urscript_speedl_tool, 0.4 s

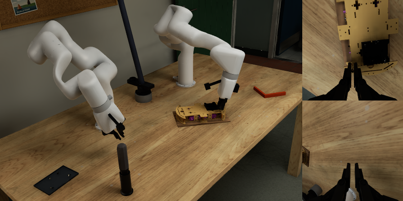R -177 695 1139, 31 94 16, -77 35 -53, 10. L 306 726 1417, -23 97 0, 2 0 100, 5. Camera 815, -3 44 90, 100 6 0

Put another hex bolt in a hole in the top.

speedl(in_tool([-0.005, 0.101, -0.022, -0.09, -0.04, 0.69]), a=5) # right
rq_move(226) # right
speedl(in_tool([-0.002, 0.001, 0.001, 0.00, 0.00, 0.00]), a=5) # left
rq_move(255) # left
